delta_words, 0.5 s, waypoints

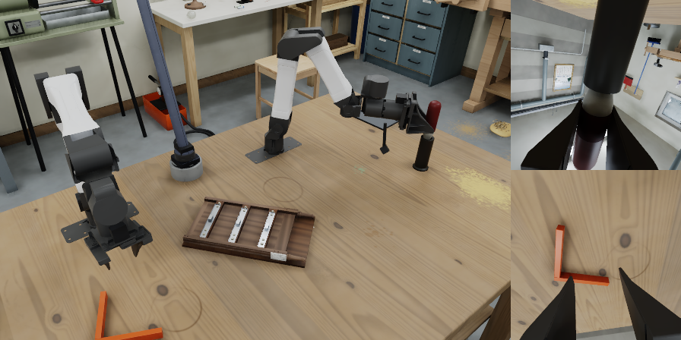R -294 666 631, 16 97 -20, 81 -1 59, 56. L 507 641 1117, 97 3 -25, 25 0 97, 35. Camera 782, -1 58 82, 100 2 0

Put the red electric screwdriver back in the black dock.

R right 0 L right 1 down 3 tipaway 0 close 10
